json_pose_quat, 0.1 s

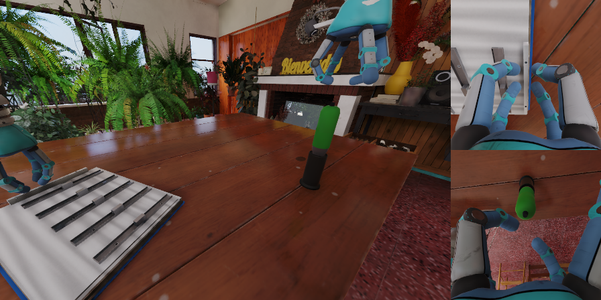R 326 -391 240, 0 0 -100, -70 -71 0, 27, tips 0 -20 111, 96 0 108, 0 20 111, -95 0 110. L 598 198 47, 1 -1 -100, 13 99 -1, 24, tips 0 19 123, 19 0 123, 0 -18 123, -19 0 123. Base. Head -29 25. Camera 158 -45 249, 79 -44 -42, -49 -87 0
{"right": {"position": [0.326, -0.391, 0.240], "rotation": [0.001, -0.924, 0.381, 0.002], "gripper": 0.027, "thumb": [0.000, -0.020, 0.111], "index": [0.096, 0.000, 0.108], "middle": [0.000, 0.020, 0.111], "ring": [-0.095, 0.000, 0.110]}, "left": {"position": [0.598, 0.198, 0.047], "rotation": [0.005, 0.067, 0.998, -0.006], "gripper": 0.024, "thumb": [0.000, 0.019, 0.123], "index": [0.019, 0.000, 0.123], "middle": [0.000, -0.018, 0.123], "ring": [-0.019, 0.000, 0.123]}, "base": [0.000, 0.000, 0.000], "head": [-0.507, 0.437]}

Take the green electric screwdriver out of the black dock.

{"right": {"ring": [-0.097, 0.000, 0.107]}, "left": {"position": [0.598, 0.198, 0.052], "middle": [0.000, -0.019, 0.123]}, "head": [-0.504, 0.437]}
